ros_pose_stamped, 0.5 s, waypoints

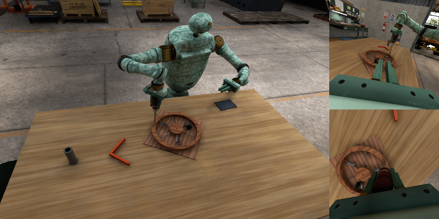R 438 -486 953, 5 -9 -99, -87 -50 0, 35. L 497 -21 962, 7 -99 -9, -100 -7 0, 10. Base. Camera 1128 -873 1631, -62 41 -66, 50 86 6
right_pose: {position: {x: 0.4378, y: -0.4858, z: 0.9531}, orientation: {x: 0.864, y: -0.500, z: 0.045, w: 0.029}}
right_gripper: {position: 0.0346}
left_pose: {position: {x: 0.4973, y: -0.0209, z: 0.9618}, orientation: {x: 0.539, y: -0.503, z: 0.493, w: 0.462}}
left_gripper: {position: 0.0101}
base: {forward: 0.0000, left: 0.0000, turn_left: 0.000}

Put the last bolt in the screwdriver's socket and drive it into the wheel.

right_pose: {position: {x: 0.4394, y: -0.4890, z: 0.9512}, orientation: {x: 0.864, y: -0.500, z: 0.046, w: 0.029}}
right_gripper: {position: 0.0247}
left_pose: {position: {x: 0.4971, y: -0.0207, z: 0.9619}, orientation: {x: 0.538, y: -0.503, z: 0.494, w: 0.462}}
